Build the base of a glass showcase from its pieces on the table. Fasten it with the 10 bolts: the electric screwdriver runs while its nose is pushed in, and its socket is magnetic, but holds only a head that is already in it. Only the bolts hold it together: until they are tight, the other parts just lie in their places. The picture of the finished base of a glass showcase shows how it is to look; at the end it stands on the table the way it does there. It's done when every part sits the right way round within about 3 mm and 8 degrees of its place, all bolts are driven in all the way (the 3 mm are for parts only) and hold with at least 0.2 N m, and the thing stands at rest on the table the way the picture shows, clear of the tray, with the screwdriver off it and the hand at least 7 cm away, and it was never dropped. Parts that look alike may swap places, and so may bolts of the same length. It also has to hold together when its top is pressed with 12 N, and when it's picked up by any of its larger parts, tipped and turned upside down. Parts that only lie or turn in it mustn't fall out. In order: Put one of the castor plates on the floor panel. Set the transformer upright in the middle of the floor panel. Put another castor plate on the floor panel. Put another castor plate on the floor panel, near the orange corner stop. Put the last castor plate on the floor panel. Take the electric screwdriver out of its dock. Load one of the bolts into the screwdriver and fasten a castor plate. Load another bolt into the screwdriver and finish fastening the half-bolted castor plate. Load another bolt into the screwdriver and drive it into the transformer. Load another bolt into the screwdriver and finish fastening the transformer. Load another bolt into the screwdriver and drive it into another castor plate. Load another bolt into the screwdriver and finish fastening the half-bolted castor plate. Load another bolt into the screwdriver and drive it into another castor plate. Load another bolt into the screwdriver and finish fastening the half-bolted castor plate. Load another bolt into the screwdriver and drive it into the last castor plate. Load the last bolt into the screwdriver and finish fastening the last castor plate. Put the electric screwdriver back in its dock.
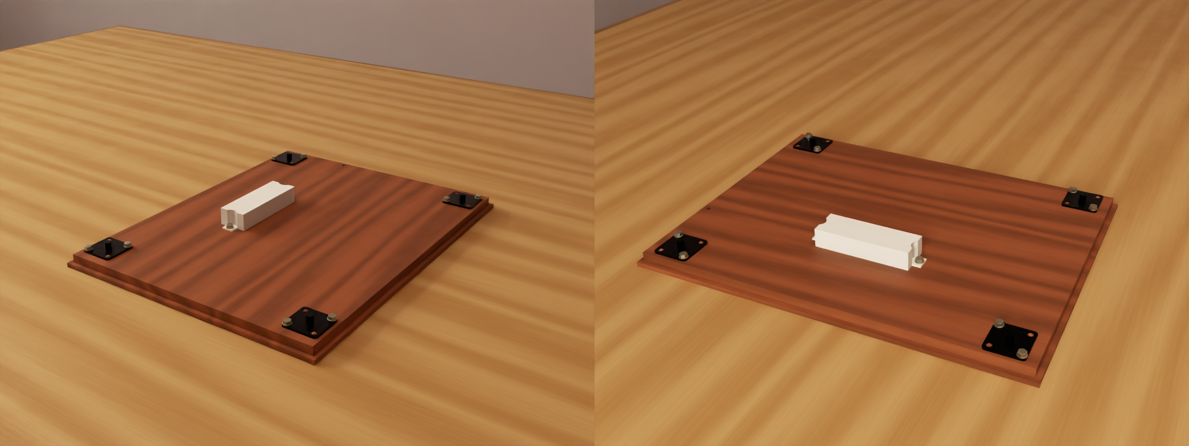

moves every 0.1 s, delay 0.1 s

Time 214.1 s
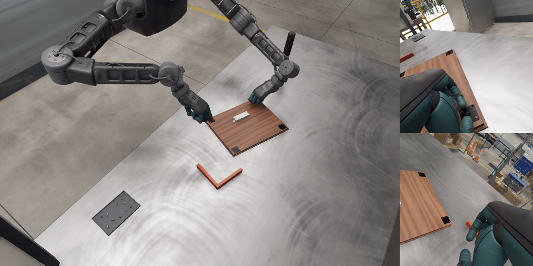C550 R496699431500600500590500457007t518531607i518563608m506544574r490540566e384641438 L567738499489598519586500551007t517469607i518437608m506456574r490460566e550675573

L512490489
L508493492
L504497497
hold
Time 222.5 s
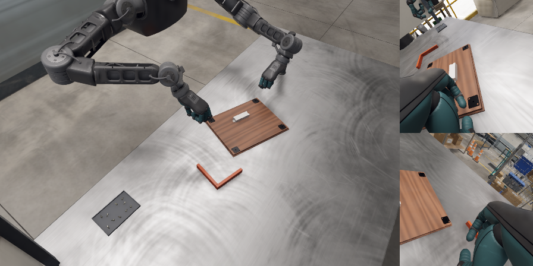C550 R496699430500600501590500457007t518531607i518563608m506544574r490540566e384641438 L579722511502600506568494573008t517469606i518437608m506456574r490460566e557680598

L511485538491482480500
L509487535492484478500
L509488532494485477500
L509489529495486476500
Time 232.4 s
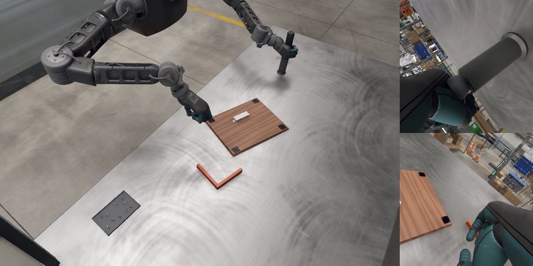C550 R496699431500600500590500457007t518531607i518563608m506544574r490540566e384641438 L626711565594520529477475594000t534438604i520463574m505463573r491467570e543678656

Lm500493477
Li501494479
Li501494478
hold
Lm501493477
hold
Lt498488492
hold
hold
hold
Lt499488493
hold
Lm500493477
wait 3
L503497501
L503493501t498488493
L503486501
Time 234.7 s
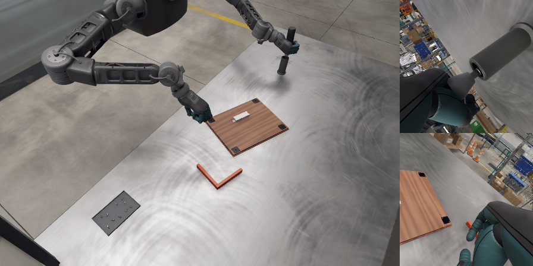C550 R496699431500600500590500457007t518531607i518563608m506544574r490540566e384641438 L626704565594519529476475594000t535439605i520464574m505464573r491468569e544675657

L500467500
L501468499
L501468499m501493477
L499470495500501501500
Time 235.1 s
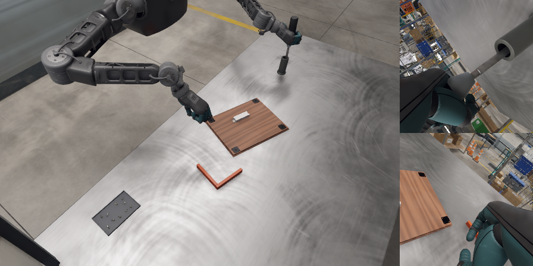C550 R496699431500600500590500457007t518531607i518563608m506544574r490540566e384641438 L626691565594519529476475594000t535439605i520464574m505464573r491468569e547669659

L495472491
L489475482499503501500t498487492
L483478472499505501500
L478482463500506501500
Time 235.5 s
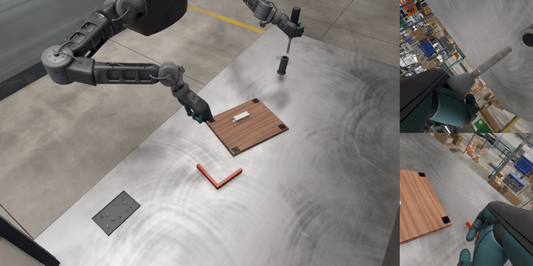C550 R496699431500600500590500457007t518531607i518563608m506544574r490540566e384641438 L624679561594519527478475594000t535439605i520464574m506464573r491468569e550667657

L474486458500507501500
L471489456500508501500
L470489457499509501500
L470488457499509501500
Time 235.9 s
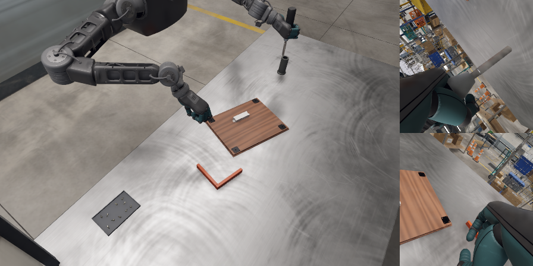C550 R496699430500600500590500457007t518531607i518563608m506544574r490540566e384641438 L613673544597519518488475596000t535439605i520464574m506464573r491468569e553674645

L470488457500508501500
L470489456500508501500
L469491455500509501500t498487491
L470491456500509501500
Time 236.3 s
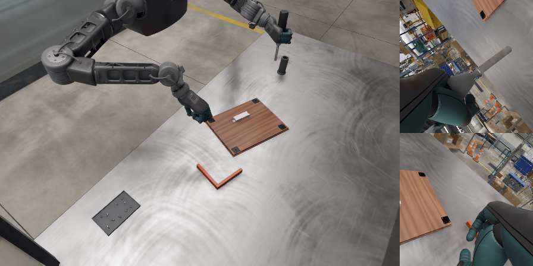C550 R496699431500600500590500457007t518531607i518563608m506544574r490540566e384641438 L600668525598520506499475597000t535439605i520464574m506464573r491468569e555679630

L471491456499508501500
L471491456499508501500r500490477
L469493454500509501500
L470494454500509500500
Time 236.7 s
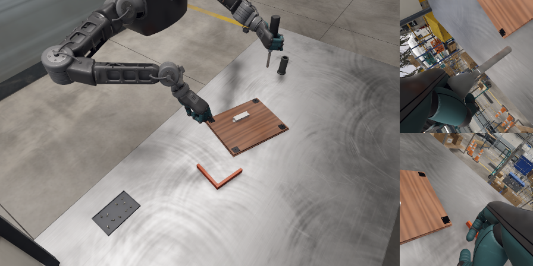C550 R496699431500600500590500457007t518531607i518563608m506544574r490540566e384641438 L588665506598520494511476596000t535438604i520464574m506464573r491468569e556682613

L471495454500509500500
L471495455500509501500
L470495457500509501500t498488493
L472495460500508501500
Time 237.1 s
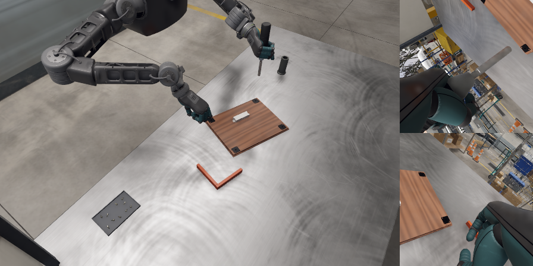C550 R496699431500600500590500457007t518531607i518563608m506544574r490540566e384641438 L575663486596519482523475594000t535438604i520464574m506464573r491468569e554682596

L476496464500507501500m500493478
L482497472500506501500
L489498481500504501500
L494499490500503501500
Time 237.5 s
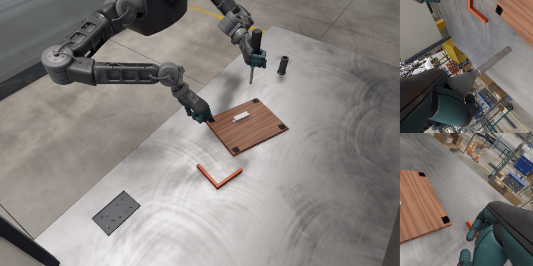C550 R496699430500600500590500457007t518531607i518563608m506544574r490540566e384641438 L565661471594519472532475591000t535438604i520464574m505464573r491468569e551681583

L498499496t499488492
hold
hold
hold
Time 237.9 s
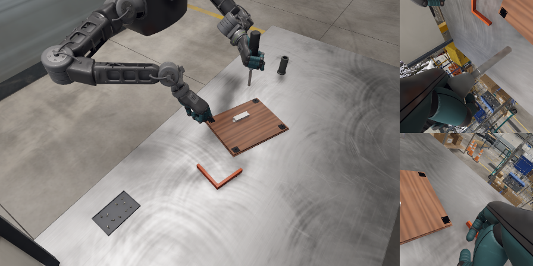C550 R496699431500600500590500457007t518531607i518563608m506544574r490540566e384641438 L563661468593519470534475591000t535438604i520464574m505464573r491468569e550680581

hold
B502500498
Lt498488493 B512500489
B528500475
R503498497 B542500462
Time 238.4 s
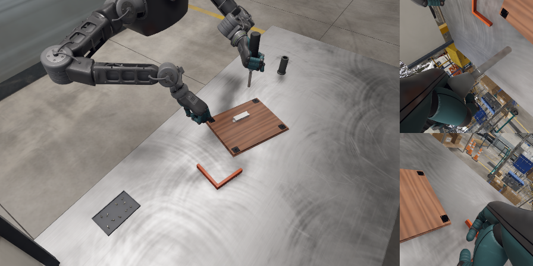C550 R495699429500600501589500455007t518531607i518563608m506544574r490540566e384641438 L563662464593519468536475590000t535438604i520464574m505464573r491468569e552680579

B548501458
Li502494478 B543502462
B530502473
hold
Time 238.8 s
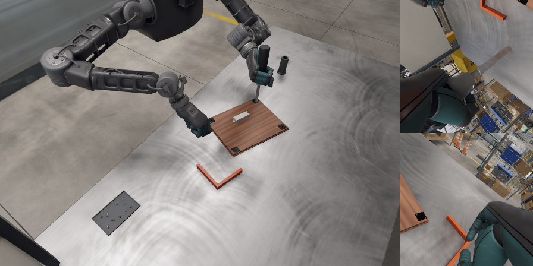C550 R496698412501600500584500445007t518531607i518563608m506544574r490540566e384641436 L567661440589519458546476585000t535439604i520464574m505464573r491468569e567680557

hold
hold
hold
Li501494478
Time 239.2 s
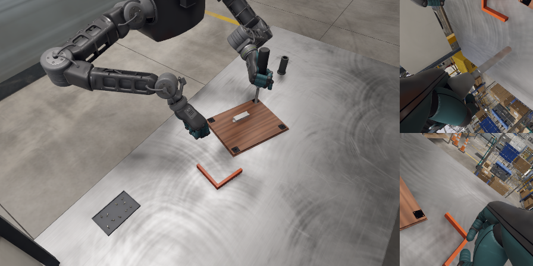C550 R495699412500600501583500444007t518531607i518563608m506544574r490540566e385641435 L566661439588519457547475585000t535439604i520464574m505464573r491468569e570680553

hold
hold
Lm501493478
hold
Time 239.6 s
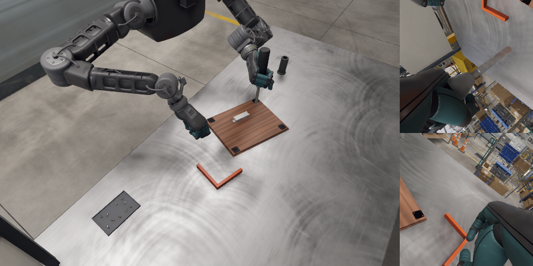C550 R495699412500600500583500444007t518531607i518563608m506544574r490540566e384641435 L566661439588519457547475585000t535439604i520464574m505464573r491468569e570680553

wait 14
Lt497487492
hold
hold
hold
Lm500493478
hold
Lr499490477
Lt498487492
hold
hold
Lr500490477
Lt499487491
hold
hold
hold
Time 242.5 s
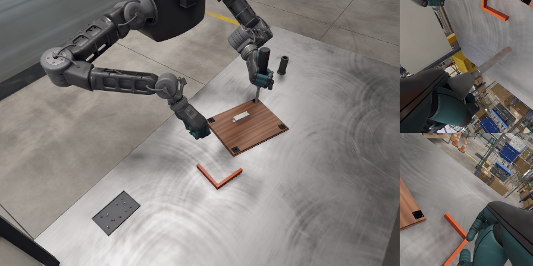C550 R495699412500600500583500444007t518531607i518563608m506544574r490540566e385641435 L566661439588519457547476585000t536438604i519464574m506464573r491468569e570680553

Lt498488492
hold
hold
hold
hold
hold
hold
Lt498489493
hold
hold
hold
Lt499489494m501493478
hold
hold
hold
hold
hold
Li500493478
Lr500490477
hold
hold
Lt499488492
Li501493478
hold
hold
hold
hold
hold
hold
Li502494478
hold
hold
hold
Lt498489493
hold
Li501493478m500493478
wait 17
Li501493478
hold
hold
hold
hold
R499500499500502500500
R497500498500506500500
R494500496500511499500
R490501493501517499500
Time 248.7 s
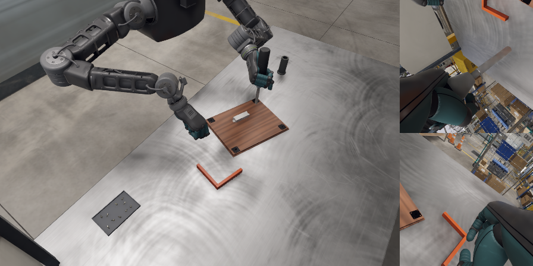C550 R494699411500600501580500440007t518531607i518563608m506544574r490540566e384641435 L566661439588519457547476585000t536438604i520464573m505464572r491469569e570680553

R486501491501523499500
R484501490501528499500
R482501489501530499500
R481501488501531498500
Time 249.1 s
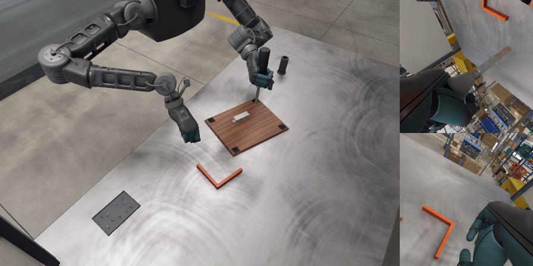C550 R488699408503600502554500416007t518531607i518563608m506544574r490540566e383639436 L566661439588519457547476585000t536438604i520464573m505464572r491469569e570680553

R480502488500531498500
R480503488500531498500
R480504488501531498500
R478505487500531498500
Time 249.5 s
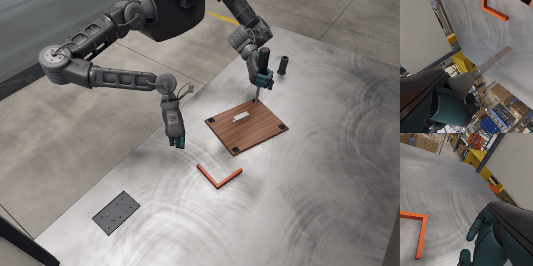C550 R480700403507600501511500401007t518531607i518563608m506544574r490540566e383639436 L566661439588519457547476585000t536438604i520464573m505464572r491469569e570680553

R477505487500531498500
R476506488500531498500
R475507487499530498500
R474509486499530499500
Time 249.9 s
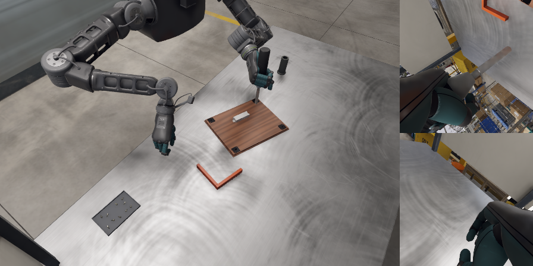C550 R470703398510599497466501406007t518531607i518563608m506544574r490540566e384642436 L566661439588519457547476585000t536438604i520464573m505464572r491469569e570680553

R473510484499531499500
R473512484498531498500 Lr499490477
R471514483497530498500
R467517482497530498500
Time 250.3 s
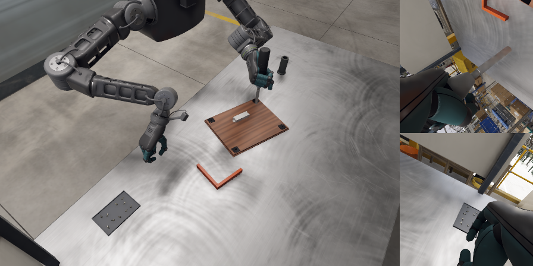C550 R459707391510599490429500430007t518531607i518563608m506544574r490540566e385646436 L566661439588519457547476585000t536438604i520464573m505464572r491469569e570680553

R463520480497529498500
R462523478496528498500
R462525477496525499500
R463526478496522499500 Lr500490477
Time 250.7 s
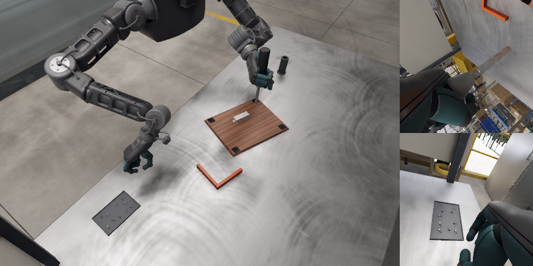C550 R443716382507598482406500465007t518531607i518563608m506544574r490540566e385647437 L566661439588519457547476585000t535438604i520464573m505464572r491469569e570680553

R465526480496518499500
R468525483496514500500
R475520487497509500500
R484514491498505500500
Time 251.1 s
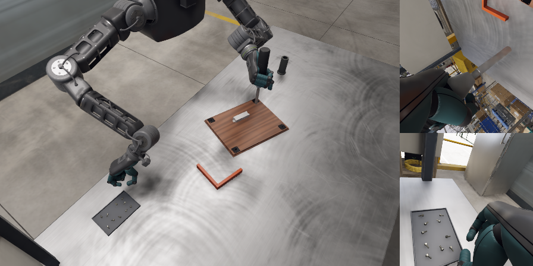C550 R429727373503597475401500489007t518531607i518563608m506544574r490540566e384650437 L566661439588519457547476585000t536438604i520464573m505464572r491469569e570680553

R492507494499502500500
hold
hold
R501500500
Lt498489494
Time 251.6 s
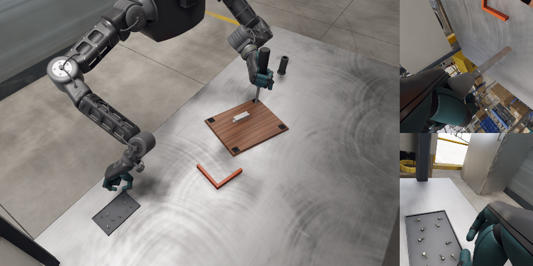C550 R426730371502597474400500492007t518531607i518563608m506544574r490540566e384651438 L566661439588519457547475585000t535438604i520464573m505464572r491469569e570680553

hold
hold
hold
hold
hold
hold
hold
Lm501492478
Lt498488492
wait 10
Lt499489493
hold
hold
hold
hold
hold
Lm500493478
hold
hold
hold
hold
hold
R501501498500501500500e502499498
R504502495
R507503491500502500500 Lt498489494
R511508487500503500500
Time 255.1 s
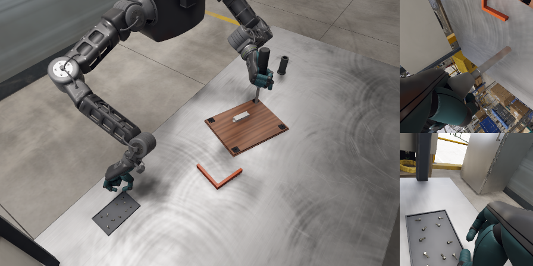C550 R426730370502597474400500493007t518531607i518563608m506544574r490540566e385652437 L566661439588519457547475585000t536438604i520464573m505464572r491469569e570680553

R514511484500504500500
R516513484500504500500
R514512485499504500500
R510510489499503500500
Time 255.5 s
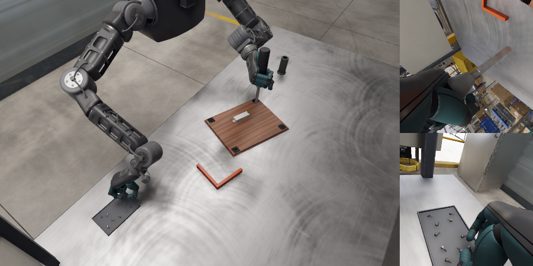C550 R432734364501597475400500498007t518531607i518563608m506544574r490540566e394662436 L566661439588519457547475585000t536439605i520464573m505464572r491469569e570680553

R506506494 Lt498488492
R502503497
hold
hold
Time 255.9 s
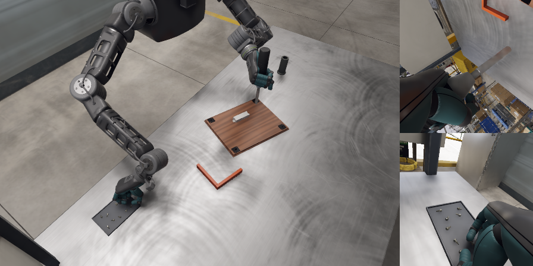C550 R435737361500597474400500501007t518531607i518563608m506544574r490540566e399667435 L566661439588519457547475585000t535438604i520464573m505464572r491469569e570680553

hold
hold
hold
hold
hold
Lt498489493
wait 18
Lt499489493
hold
hold
hold
hold
hold
hold
hold
hold
hold
R499501499t500501499i500499499
R496503496t500504498i500497498m500500499r500500499
R494505493500501500500t501505498i501496498m500500497r500500497
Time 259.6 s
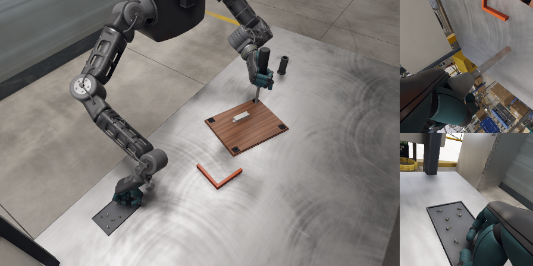C550 R434738361500597474400500501007t518531606i518562607m506544574r490540566e399667435 L566661439588519457547476585000t536438604i520464573m505464572r491469569e570680553

R494508492t501505498i501496498
R495510493t500503499i500497499m500500497r500500497
R497509496t500502500i500498500m500500497r500500497 Lt498489494
R499506498t500502500i500498500m500500497r500500497
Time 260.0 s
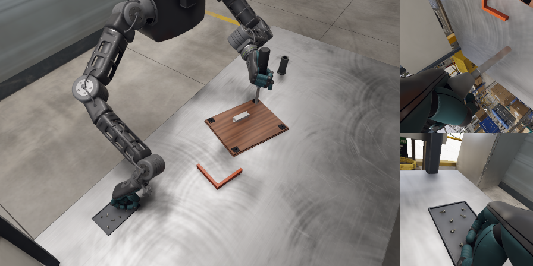C550 R432741358500597474400500502000t518537604i519558605m506544571r490540562e401668435 L566661439588519457547475585000t536438604i520464573m505464572r491469569e570680553

R500505500i500498500m500500497r500500497
R500504500t499497502i499502502m500500505r500500505
R500503500 Li502494478
Rt499495503i499504503
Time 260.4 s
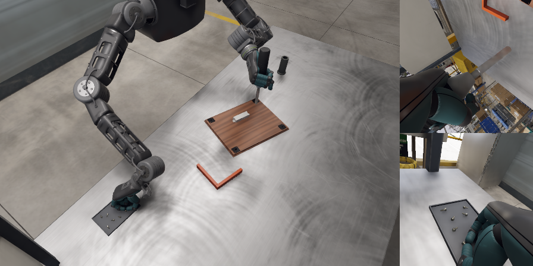C550 R431743358500596474400500502000t518538604i519556606m506544571r490540563e402669436 L566661439588519457547476585000t536438604i520464573m505464572r491469569e570680553

Rm500500502
Rt500495503i499504503
Rt500495503 Lt498488492
Rt500495503i499504503 Lm501492478
Rt500495503
Rt500495503
Ri499504502
Rt500502501i500496501 Li501493478
R501504501t500503501
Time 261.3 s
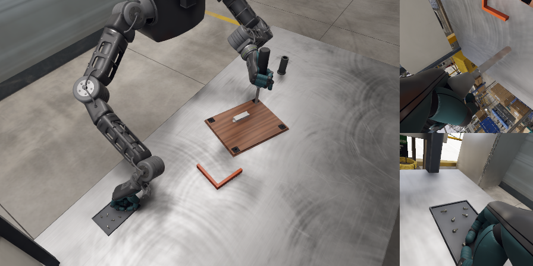C550 R431742358500596474400500502001t518535606i518559608m506544574r490540566e401669436 L566661439588519457547476585000t536438604i520465573m506464572r491469569e570680553

Rt500503500i501495500
Rt500503500i501495500 Lt498489493
R500504501
R500504501t500497500i499500500
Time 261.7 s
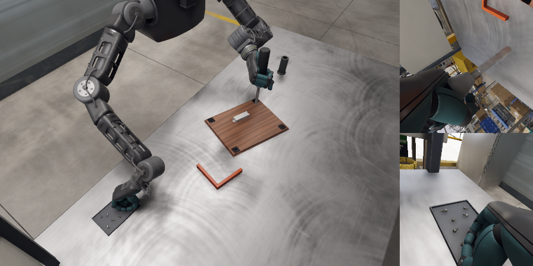C550 R432742357500596474400500502000t518539606i519552607m506544574r490540566e402669435 L566661439588519457547476585000t536438604i520465573m506464572r491469569e570680553

Rt500500499i500499499m500500499
Rt500503498i500497498m500500497r500500497
R501502501
R500500501i500496499m500500497r500500497 Lm500492478
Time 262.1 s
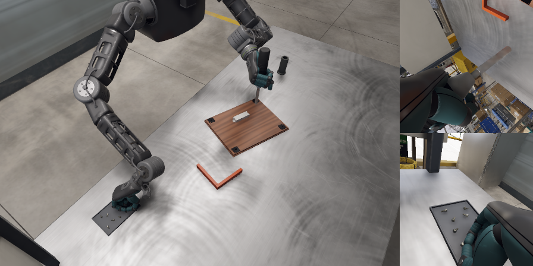C550 R431743357500596474400500502000t518538605i519552606m506544572r490540564e402669435 L566661439588519457547476585000t536438604i520465573m506464572r491469569e570680553

R500496501t500504499m500500497r500500497
R500492501i501496498m500500497
R500489500t501505498i501495497m500500497r500500497
R500487499m500500497r500501497
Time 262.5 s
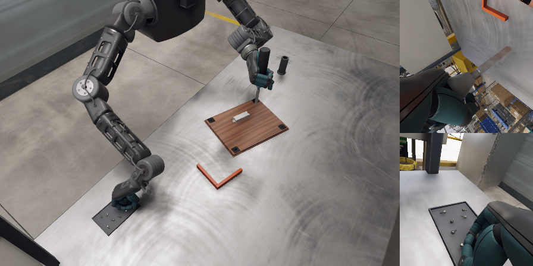C550 R431740358500597474400500502000t518538606i519551608m506544569r490540561e401668435 L566661439588519457547475585000t536438604i520465573m505464572r491469569e570680553

R500488499m500500497
R500493500m500500497r500501498
Rm500500497r500501498
Rm500501498
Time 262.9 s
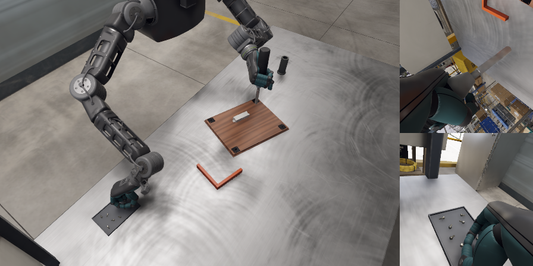C550 R431737358500597474400500502000t518538606i519551607m507544565r490542557e399666435 L566661439588519457547476585000t536438604i520465573m505464572r491469569e570680553

Rm500501498r500501499
Rr500501499
Li501493478
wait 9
R501498499
R501496499500499500500
R505493499500495500500
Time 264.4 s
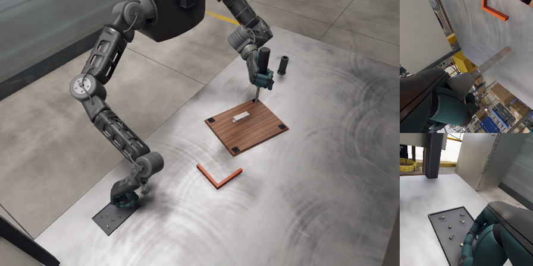C550 R431736358500597474400500502000t518538606i519551607m507545562r490543555e399666435 L566661439588519457547475585000t536438604i520465573m505464572r491469569e570680553

R511490500500490500500 L501499500501500501500
R519489501500483500500
R525489501499478500500
R529490501499474499500 L500500500501500501500
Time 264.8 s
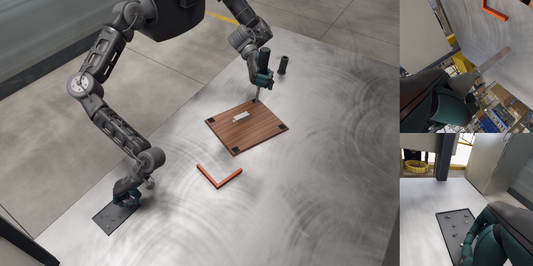C550 R436733358503597474401500487000t518538606i519551607m507545562r490543555e397664435 L566661439588519457547475585000t536438604i520465573m505464572r491469569e570680553

R531491502499471499500
R533492503499470499500 L500500499501500501500
R533492504498470498500e490485500
R534491505498471497500 L500499499
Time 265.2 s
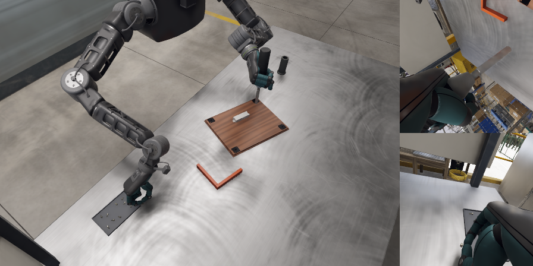C550 R447729359513596476411500454000t518538606i519551607m507545562r490543555e393660435 L567661439588520457547475585000t536438604i520465573m505464572r491469569e570680553

R534489505497471497500 L499499500501500501500
R535490506497470497500
R536490507498470496500 L500499500501500501500
R536489509498471495500
